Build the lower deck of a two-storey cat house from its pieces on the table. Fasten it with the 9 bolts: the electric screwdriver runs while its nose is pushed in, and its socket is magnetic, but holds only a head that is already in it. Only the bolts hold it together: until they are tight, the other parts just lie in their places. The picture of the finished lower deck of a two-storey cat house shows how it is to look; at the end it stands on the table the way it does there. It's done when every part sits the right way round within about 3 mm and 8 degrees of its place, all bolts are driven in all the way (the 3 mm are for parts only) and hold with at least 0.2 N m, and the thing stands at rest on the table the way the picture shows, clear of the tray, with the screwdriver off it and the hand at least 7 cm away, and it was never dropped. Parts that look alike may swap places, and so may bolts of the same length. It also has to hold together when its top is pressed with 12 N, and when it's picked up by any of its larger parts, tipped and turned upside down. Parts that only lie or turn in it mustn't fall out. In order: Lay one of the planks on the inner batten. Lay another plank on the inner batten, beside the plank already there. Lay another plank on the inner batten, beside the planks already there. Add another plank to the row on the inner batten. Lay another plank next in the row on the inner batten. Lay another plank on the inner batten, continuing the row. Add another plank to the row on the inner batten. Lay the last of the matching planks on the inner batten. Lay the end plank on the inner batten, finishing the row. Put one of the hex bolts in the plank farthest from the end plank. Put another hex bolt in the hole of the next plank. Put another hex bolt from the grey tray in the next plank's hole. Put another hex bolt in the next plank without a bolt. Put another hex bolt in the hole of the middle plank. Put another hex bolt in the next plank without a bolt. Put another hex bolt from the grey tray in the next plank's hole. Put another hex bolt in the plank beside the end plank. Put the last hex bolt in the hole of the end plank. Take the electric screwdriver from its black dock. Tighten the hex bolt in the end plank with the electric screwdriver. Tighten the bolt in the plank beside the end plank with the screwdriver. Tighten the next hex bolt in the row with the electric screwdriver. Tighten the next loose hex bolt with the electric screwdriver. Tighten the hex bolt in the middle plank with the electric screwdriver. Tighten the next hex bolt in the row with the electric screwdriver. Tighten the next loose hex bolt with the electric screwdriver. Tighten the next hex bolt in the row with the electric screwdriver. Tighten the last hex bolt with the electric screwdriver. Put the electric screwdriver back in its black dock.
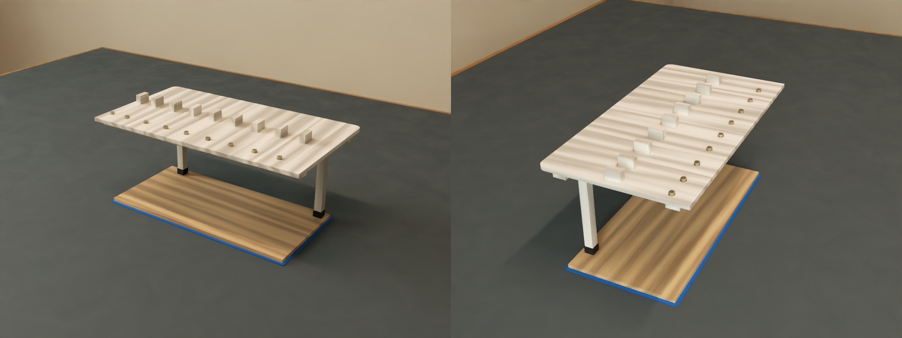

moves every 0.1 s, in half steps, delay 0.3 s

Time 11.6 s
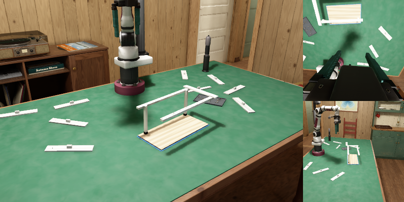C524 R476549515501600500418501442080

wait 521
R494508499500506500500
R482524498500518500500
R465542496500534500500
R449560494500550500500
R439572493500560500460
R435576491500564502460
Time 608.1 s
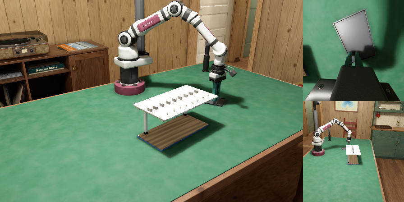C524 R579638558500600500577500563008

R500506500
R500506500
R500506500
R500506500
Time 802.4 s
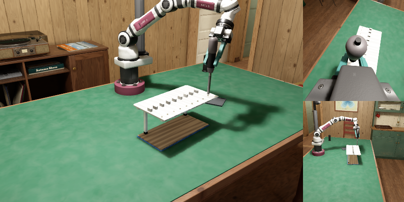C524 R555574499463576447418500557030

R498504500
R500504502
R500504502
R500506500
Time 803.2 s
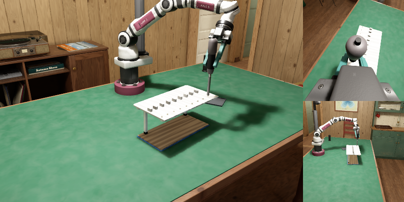C524 R555575499463576447418500557030

R502500500
hold
hold
hold
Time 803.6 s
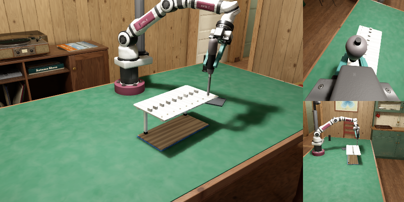C524 R555575499463576447418500557030

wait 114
R500500500
R500498500
R500496500
R500492500
R498490500
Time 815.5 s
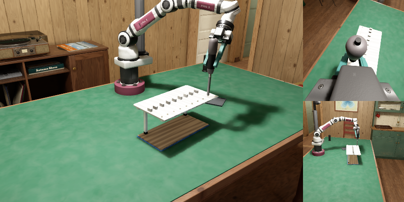C524 R555575499463576447418500557030

R498490502
R500490502
R500492500
R500494500
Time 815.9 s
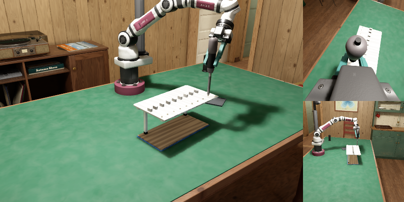C524 R555574499463576447418500557030

hold
hold
hold
hold
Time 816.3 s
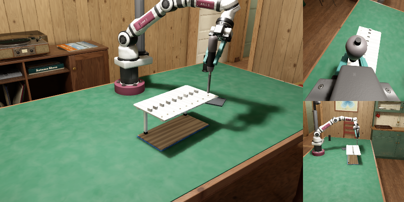C524 R555573499463576447418500557030

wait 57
R498498500498500498500
R496500502496500496500
R495500507495500494500
R493500511493500493500
R489500513491500491500
R488502515489500491500
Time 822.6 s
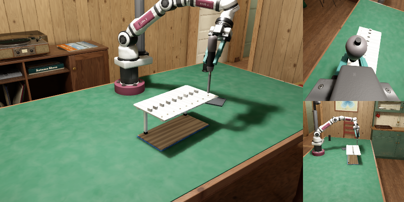C524 R555573499464576446418502557030

R488502515489500491500
R489500513491500491500
R493502509495502492500
R496502504
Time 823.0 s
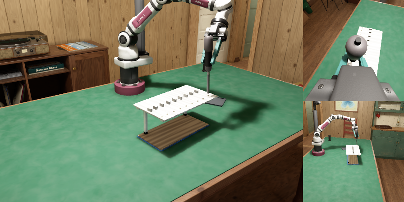C524 R553573502469574440418511556030

R498504500500500500500
hold
hold
hold
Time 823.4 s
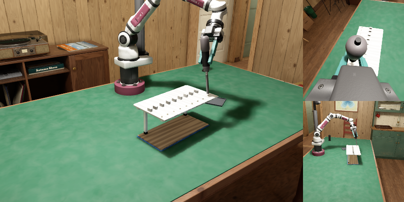C524 R551574504472573437419517556030

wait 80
R502498502
R502500502498500500500
hold
R502502500
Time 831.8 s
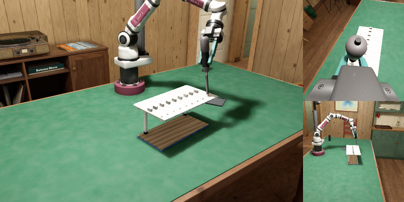C524 R551574504472573437419517556030

hold
R502502500
hold
R500502500
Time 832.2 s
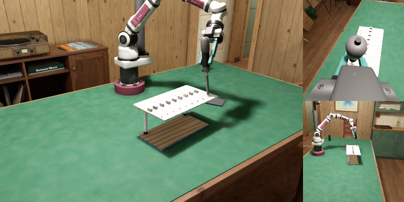C524 R551575504472572437419517556030

hold
R500502500
R500504500
hold
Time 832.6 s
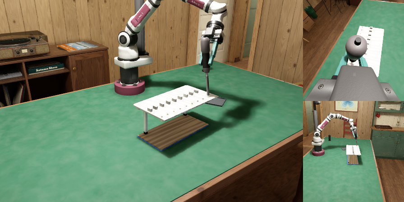C524 R552575504472572437419517556030

R500506500
hold
hold
hold
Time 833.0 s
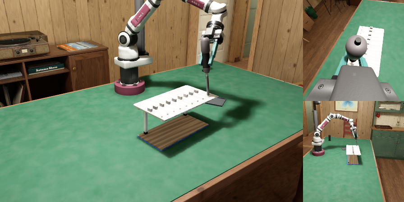C524 R552575504472572436419518556030

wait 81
R500502500
R500500500
hold
R498500500
hold
hold
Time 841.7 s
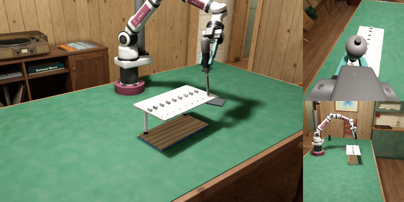C524 R552575504472572436419517556030

hold
hold
R498498502
R498500502
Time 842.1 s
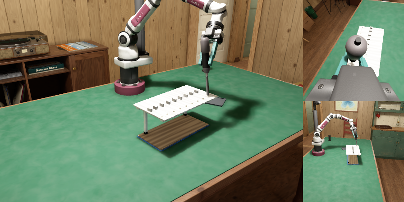C524 R551576504472572437419517556030

R500500500
R500500500502500502500
R500502500
R500502500
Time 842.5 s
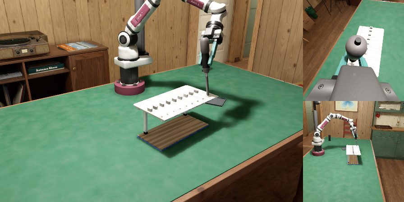C524 R551576504472572436419518556030

R500502500
hold
R500502500
hold
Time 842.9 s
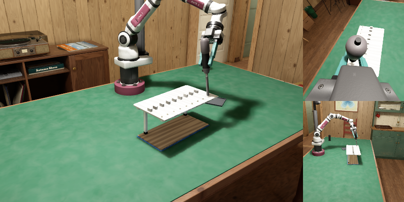C524 R551576504472572437419517556030

hold
R500502500
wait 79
R500500500
hold
R500498500
R502498498502500502500
R504496496504500504500
R505496493507500505500
R507496493507500505500
R507498491507500507500
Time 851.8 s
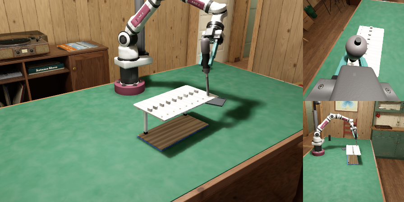C524 R552576503472572437419516556030

R507498491507500507500
R507498491507500505500
R507498493507498505500
R507498493507498505500
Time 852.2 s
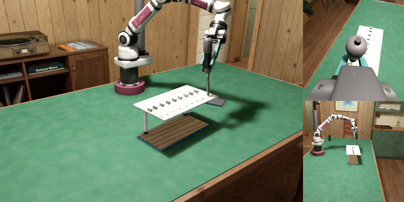C524 R553575502468574441418510557030

R505498493505500506500
R506500495505500506500
R504500496
R502498498502500502500
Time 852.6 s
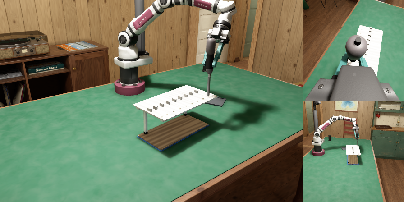C524 R554575500465576445418504557030

hold
hold
hold
hold
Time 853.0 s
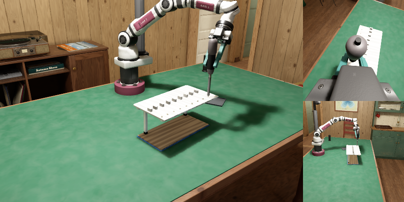C524 R555575499464576447418500557030

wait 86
R500500500
hold
R500502500
R500504500
R500506500
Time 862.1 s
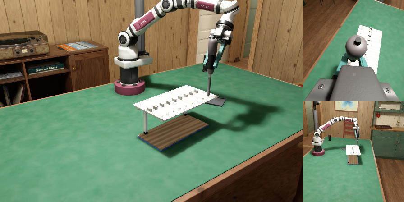C524 R555575499463576447418500557030

R500508500
hold
hold
hold
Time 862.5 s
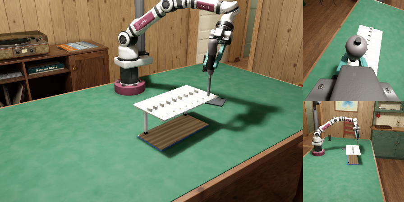C524 R555576499463576447418500557030

R500506500
hold
hold
R500506500
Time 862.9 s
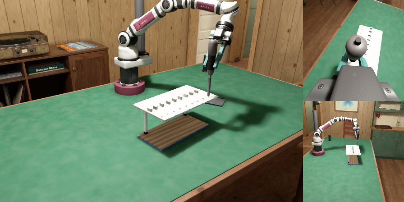C524 R555576499463576447418500557030

hold
R500508502
hold
hold
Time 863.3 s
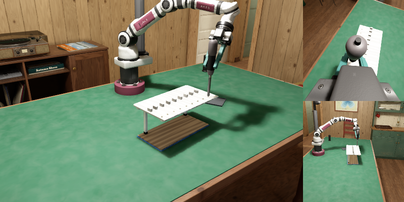C524 R555576499463576447418500557030

R500506500
hold
R500508500
hold
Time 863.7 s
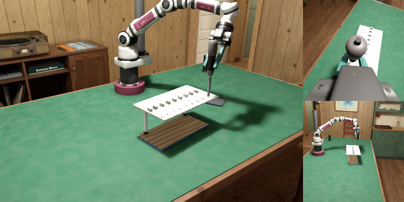C524 R555576499463576446418500557030

hold
hold
hold
hold
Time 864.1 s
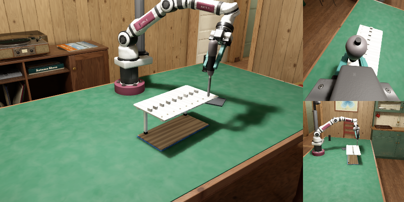C524 R555577499463576447418500557030

R498508500
hold
hold
R500508500
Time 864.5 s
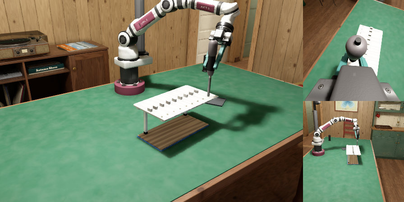C524 R555577499463576447418500557030

hold
hold
R500508500
hold
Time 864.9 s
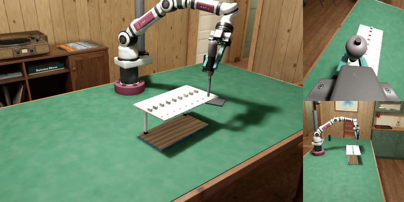C524 R555577499463576447418500557030

hold
hold
hold
R500508500
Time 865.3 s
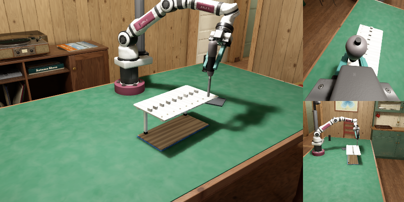C524 R555577499463576447418500557030

hold
hold
hold
hold
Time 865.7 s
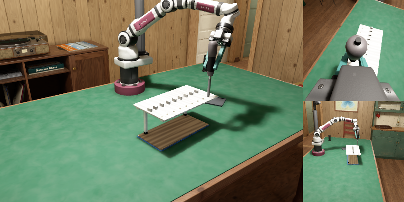C524 R555577499463576447418500557030

hold
hold
hold
hold
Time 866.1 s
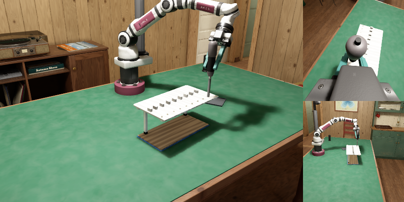C524 R555578499463576447418500557030

R498508500
hold
hold
hold
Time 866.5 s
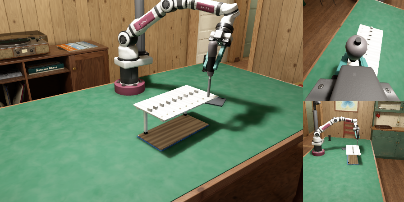C524 R555578499463576447418500557030

hold
hold
hold
hold
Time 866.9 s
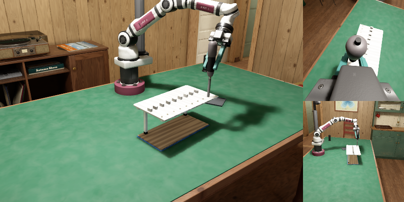C524 R555578499464576447418500557030

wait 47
R500502500
R500494500
R500480500
R500466502502498500500
R505462530510484503500
R514476569521466508500
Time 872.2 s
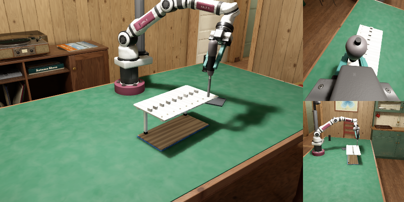C524 R555576499463576447418500557030

R519490597530452513500
R520500608534446514500
R522502610536444512500
R525502612533442510500
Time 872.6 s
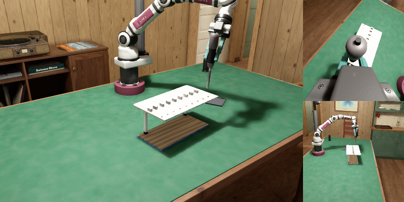C524 R558571511471581450408490537030

R523502612531442511500
R523502612531440511500
R522500610531440509500
R521500612529438507500
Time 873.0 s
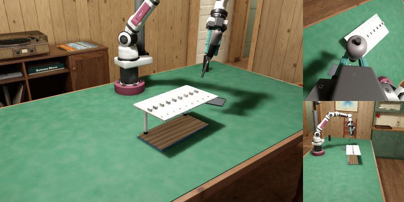C524 R562571531482589458402479499030

R521500614527438505500
R521502614527438505500
R521504614527438505500
R521502614524436501500
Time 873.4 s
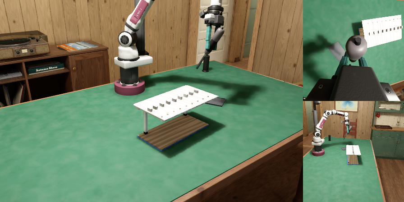C524 R567572556493596472417479448030

R521502614524436499500
R521502614524436499500
R521504614524436497500
R521502614522436496500
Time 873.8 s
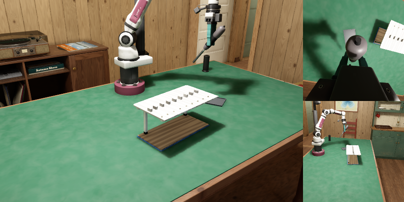C524 R571572577500599485444488418030

R521500614521436494500
R519500613523436491500
R519500615523436489500
R519500615521436490500
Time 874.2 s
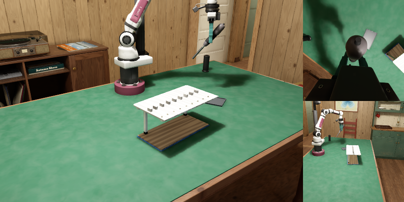C524 R575573600505600501487502401030

R517502615521436488500
R517502615523436485500
R519502617522438483500
R519502617524438483500
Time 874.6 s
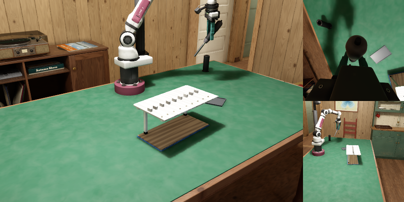C524 R579573623506598519532516407030

R519502617524438481500
R519502617524438479500
R519502617524440477500
R517502619525442475500
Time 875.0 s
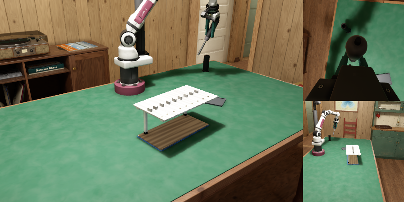C524 R583574647505593536571522433030

R517502619527444475500
R517502617527444475500
R517506603523452475500
R516512587522460477500
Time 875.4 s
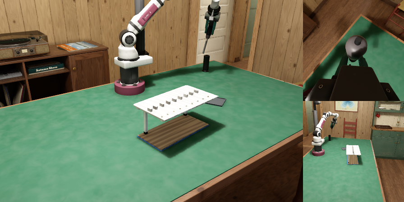C524 R586575671500586552595516473030

R510520557516474484500
R505528526
R501524508
R500512500
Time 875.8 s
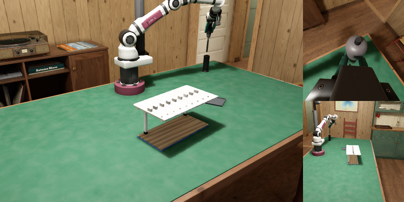C524 R590577691494577563600502507030

hold
hold
hold
hold
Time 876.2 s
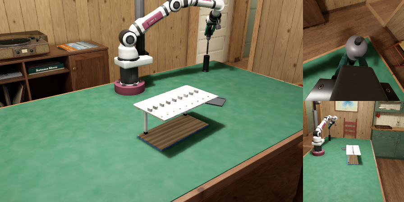C524 R590581692494576565600500509030

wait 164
R500502500
R500506502
R502516502
R502528500
R500542500
R500552500
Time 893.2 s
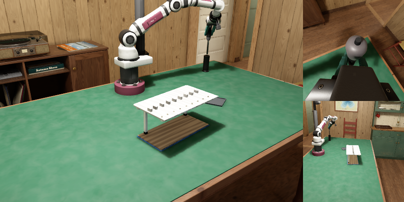C524 R590582693494576564600500509030

R500558500
R500560500
R500560500
R500558498
